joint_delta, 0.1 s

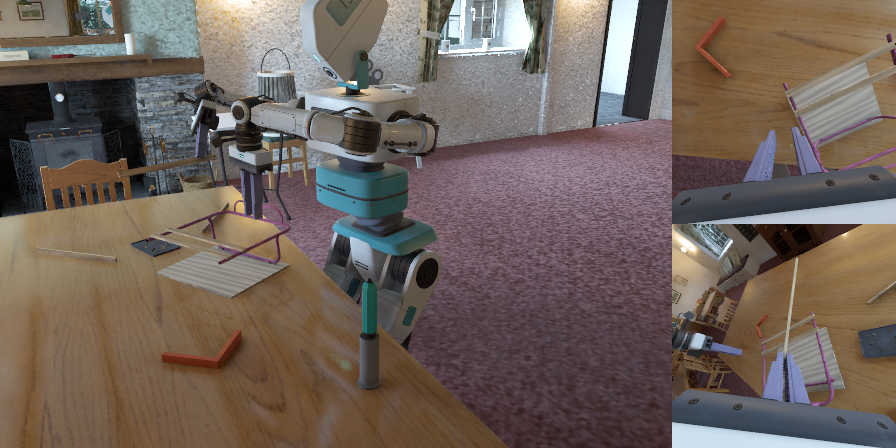R joints 126 102 -106 121 -59 66 -148, 409 -306 1066, 47 62 -62, 0 -71 -71, 5. L joints 102 20 -88 92 -79 95 -108, 452 48 989, 0 -2 -100, -1 -100 2, 30. Torso joints 330. Base. Camera 1187 1276 1477, -59 -73 -35, -77 64 -2

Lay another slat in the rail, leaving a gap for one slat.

R481477488529478448530496 L483505521484502465482503
